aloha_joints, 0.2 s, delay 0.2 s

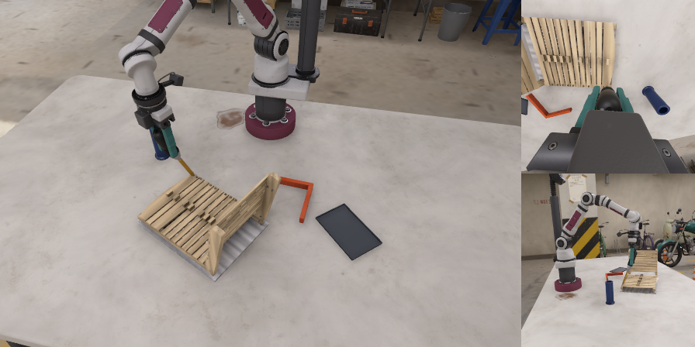R joints 26 31 89 -21 76 -20, 377 -182 176, -7 3 -100, -46 -89 1, 31. Camera 993 191 765, -69 -16 -70, -22 98 -1
[0.451, 0.537, 1.558, -0.370, 1.320, -0.342, 0.39]

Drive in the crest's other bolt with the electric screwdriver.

[0.419, 0.361, 1.765, -0.308, 1.113, -0.237, 0.00]
